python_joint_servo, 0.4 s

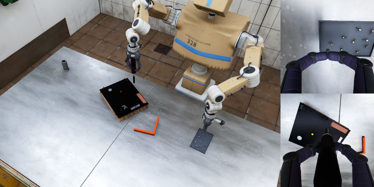R joints 131 17 -132 73 -75 43 47, 475 -275 271, 1 1 -100, -1 100 1, 22, tips 0 -20 145, 0 19 146. L joints 94 19 -112 63 -72 11 -39, 488 252 50, 0 0 -100, 100 9 0, 0, tips 0 8 130, 0 -5 131. Torso joints 456. Base. Camera 1356 362 1270, -55 -37 -75, -55 83 0
right.servo_j([2.294, 0.305, -2.302, 1.267, -1.305, 0.758, 0.813])
right.gripper.move(0.022)
right.move_thumb(0.000, -0.020, 0.145)
right.move_index(0.000, 0.019, 0.146)
left.servo_j([1.649, 0.323, -1.951, 1.096, -1.260, 0.195, -0.687])
left.gripper.move(0.000)
left.move_thumb(0.000, 0.008, 0.130)
left.move_index(0.000, -0.005, 0.131)
torso.move(0.456)
base.move(0.000, 0.000, 0.000)

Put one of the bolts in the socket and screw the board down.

right.servo_j([2.283, 0.310, -2.295, 1.273, -1.300, 0.745, 0.821])
right.gripper.move(0.007)
right.move_thumb(0.000, 0.009, 0.131)
right.move_index(0.000, -0.022, 0.121)
left.servo_j([1.684, 0.284, -1.965, 1.148, -1.258, 0.214, 0.123])
left.move_thumb(0.000, 0.003, 0.127)
left.move_index(0.000, 0.002, 0.126)
torso.move(0.461)
